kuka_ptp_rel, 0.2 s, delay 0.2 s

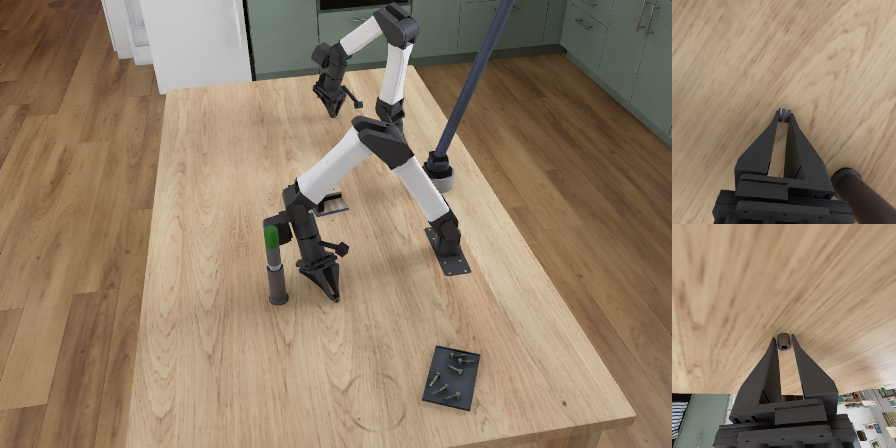R joints -47 -10 139 30 90 0, 230 -484 15, 25 -27 -93, 74 68 0, 21. L joints -2 30 101 60 117 -67, 375 427 18, -19 45 -87, 92 38 -1, 15. Camera 510 1535 1064, -11 -79 -60, -99 16 -4

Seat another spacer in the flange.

R: PTP_REL {A1 0.00, A2 0.02, A3 0.00, A4 0.00, A5 0.02, A6 -0.08}
R: GRIP(9.5)
L: PTP_REL {A1 -0.02, A2 0.01, A3 0.00, A4 0.01, A5 -0.02, A6 0.06}
L: GRIP(9.5)
